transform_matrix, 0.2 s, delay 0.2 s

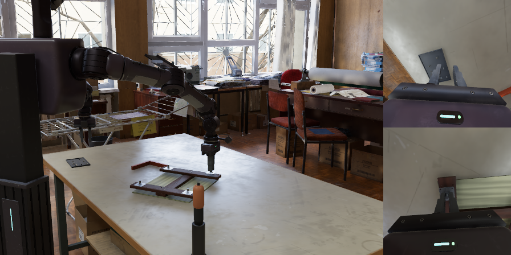R 547 -480 62, 0 0 -100, -100 4 0, 9. L 603 261 111, 0 0 -100, 51 -86 0, 29. Base. Camera -1184 -1145 651, 89 39 -21, 40 -92 0
right matrix: -0.035 -0.999 0.000 0.547 -0.999 0.035 -0.001 -0.480 0.001 0.000 -1.000 0.062; gripper: 0.009
left matrix: 0.860 0.510 0.004 0.603 0.510 -0.860 0.004 0.261 0.006 -0.001 -1.000 0.111; gripper: 0.029
base: 0.000 0.000 0.000

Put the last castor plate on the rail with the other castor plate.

right matrix: -0.035 -0.999 0.007 0.546 -0.999 0.035 0.001 -0.480 -0.001 -0.007 -1.000 0.060; gripper: 0.000
left matrix: 0.860 0.511 0.005 0.603 0.511 -0.860 0.004 0.261 0.006 -0.001 -1.000 0.112
